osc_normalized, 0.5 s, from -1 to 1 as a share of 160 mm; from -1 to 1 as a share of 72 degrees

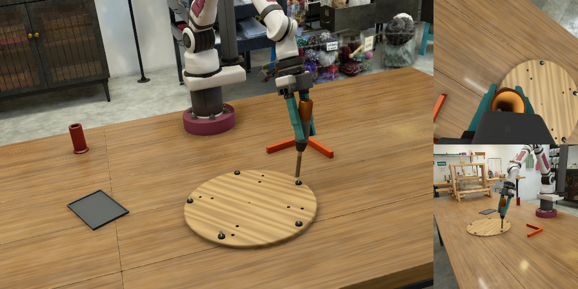R 473 127 147, 38 5 -92, 46 -88 14, 32. Camera 1395 -280 634, -88 19 -45, 25 96 -10

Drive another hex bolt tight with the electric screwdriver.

[0.003, 0.022, -0.021, -0.011, -0.004, -0.001, 1.00]
